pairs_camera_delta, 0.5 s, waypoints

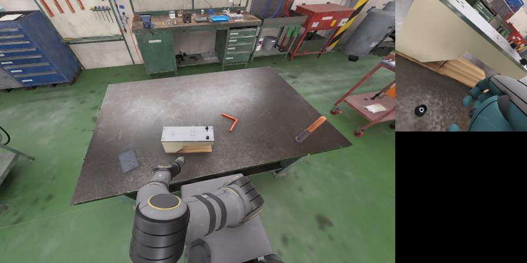R -99 199 744, -2 58 81, 47 -71 52, 19, tips 14 18 90, 14 61 92, 5 36 62. Base. Camera 1551, 0 -59 -80

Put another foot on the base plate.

position x=+0 y=+19 z=+9 rotation rx=-0.7 ry=+0.6 rz=-0.4 grip=+1 thumb thumb_x=+0 thumb_y=+0 thumb_z=+0 index index_x=+0 index_y=+0 index_z=+0 middle middle_x=+0 middle_y=+0 middle_z=+0 | base forward=+0 left=+0 turn_left=+0.0
